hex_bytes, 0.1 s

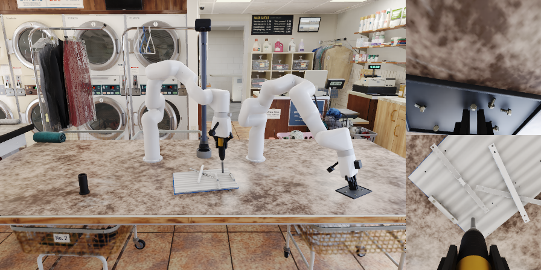R 97 436 1377, 0 100 0, -82 0 57, 35. L 730 595 1218, 23 94 -25, 74 -1 67, 8. Camera 627, 0 27 96, 100 0 0

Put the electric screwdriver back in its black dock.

800800800800800800FFF800800800800800800E61
